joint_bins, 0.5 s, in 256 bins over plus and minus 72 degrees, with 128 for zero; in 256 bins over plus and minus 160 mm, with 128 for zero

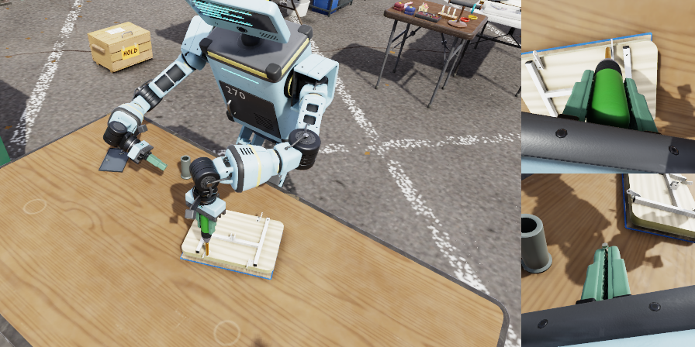R joints 61 33 -39 86 108 -82 74, 471 -103 116, -25 86 -45, 77 46 44, 3. L joints 109 30 -83 63 84 -92 33, 633 254 179, 0 0 -100, 2 -100 0, 33. Torso joints 431. Base. Camera 1232 803 1094, -64 -40 -65, -58 81 7

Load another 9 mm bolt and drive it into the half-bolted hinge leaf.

124 120 127 127 140 138 172 14 129 128 128 128 128 127 128 53 128 128 128 128
